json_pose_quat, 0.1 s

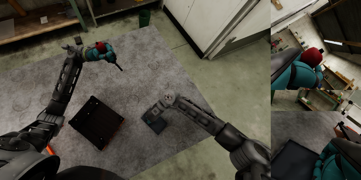R 334 -38 -3, -9 1 -100, -88 48 8, 0, tips 17 41 104, 19 54 106, 7 44 67, -10 42 59. L 414 208 370, -52 -84 16, -84 47 -28, 0, tips 35 -64 103, 20 -38 67, 6 -38 67, -10 -35 61. Base. Camera 211 22 737, 33 14 -93, 40 -92 0
{"right": {"position": [0.334, -0.038, -0.003], "rotation": [0.036, 0.511, -0.858, -0.027], "gripper": 0.000, "thumb": [0.017, 0.041, 0.104], "index": [0.019, 0.054, 0.106], "middle": [0.007, 0.044, 0.067], "ring": [-0.010, 0.042, 0.059]}, "left": {"position": [0.414, 0.208, 0.370], "rotation": [0.603, 0.230, -0.608, 0.463], "gripper": 0.000, "thumb": [0.035, -0.064, 0.103], "index": [0.020, -0.038, 0.067], "middle": [0.006, -0.038, 0.067], "ring": [-0.010, -0.035, 0.061]}, "base": [0.000, 0.000, 0.000]}

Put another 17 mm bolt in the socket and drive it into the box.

{"right": {"position": [0.334, -0.038, -0.004], "rotation": [0.036, 0.511, -0.858, -0.026], "thumb": [0.018, 0.041, 0.105], "index": [0.019, 0.053, 0.106], "middle": [0.006, 0.044, 0.067]}, "left": {"rotation": [0.601, 0.230, -0.610, 0.462], "thumb": [0.035, -0.066, 0.102], "index": [0.022, -0.047, 0.057], "middle": [0.006, -0.045, 0.058], "ring": [-0.010, -0.043, 0.054]}}
